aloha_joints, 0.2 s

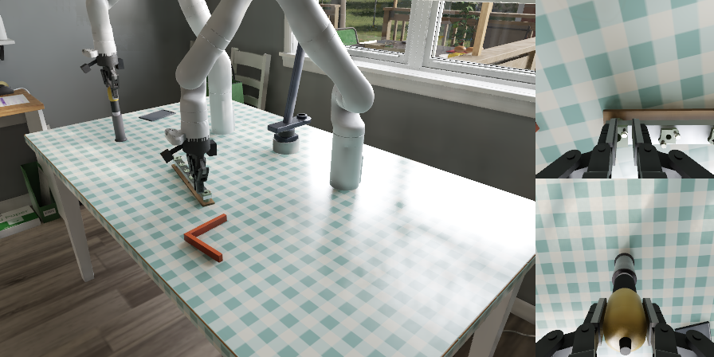R joints -31 21 -5 103 2 56 22, 425 -520 956, 0 0 -100, -5 -100 0, 36. L joints 19 38 -11 106 12 36 -23, 463 130 822, 2 0 -100, -24 -97 0, 15. Camera 981 1032 1339, -59 -68 -44, -76 65 -1
[0.334, 0.659, -0.186, 1.844, 0.201, 0.634, -0.406, 0.18, -0.548, 0.367, -0.091, 1.792, 0.042, 0.982, 0.391, 0.42]

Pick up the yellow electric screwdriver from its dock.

[0.331, 0.645, -0.190, 1.839, 0.197, 0.653, -0.402, 0.00, -0.548, 0.363, -0.091, 1.787, 0.041, 0.991, 0.391, 0.31]
